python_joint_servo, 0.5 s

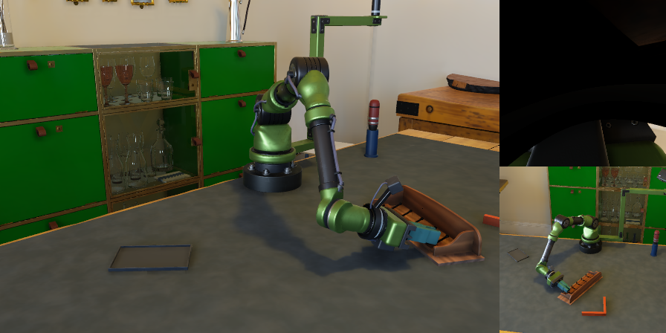R joints 30 62 -2 84 52 93 8, 518 -71 33, 47 83 -30, -87 50 0, 6. Camera 920 -933 443, -71 65 -29, 68 74 0
arm.servo_j([0.525, 1.080, -0.029, 1.459, 0.908, 1.622, 0.140])
arm.gripper.move(0.006)

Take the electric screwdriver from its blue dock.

arm.servo_j([0.525, 1.082, -0.029, 1.458, 0.909, 1.621, 0.139])
arm.gripper.move(0.023)
